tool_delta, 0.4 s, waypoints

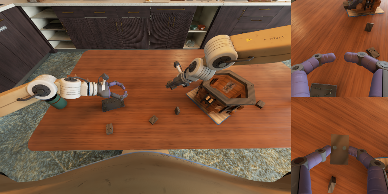R 158 430 389, -17 86 48, 89 -8 45, 27, tips 0 -22 145, 0 22 145. L -103 407 326, 79 50 36, 42 0 -91, 14, tips 0 16 130, 0 -15 130. Base. Head 0 55. Camera 585, 0 82 57, 100 0 0

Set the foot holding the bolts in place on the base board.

R504565474490499514479t500525488i500464482 L500500500499502500499i500500500 B500500500 E500500
